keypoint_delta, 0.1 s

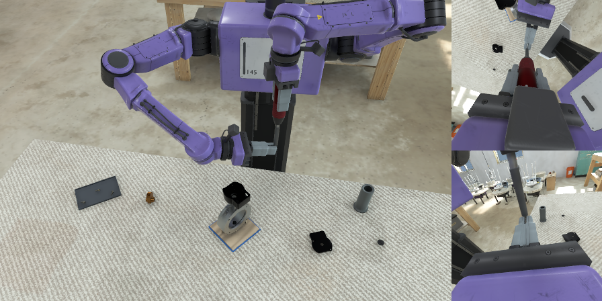R 115 757 741, 97 17 14, 14 0 -99, 3. L 127 582 742, 0 100 1, -17 -1 99, 35. Camera 1008, -2 72 70, 100 3 0

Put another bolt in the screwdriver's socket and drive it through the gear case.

R499501501498500514503500484 L500498501506501464495500533
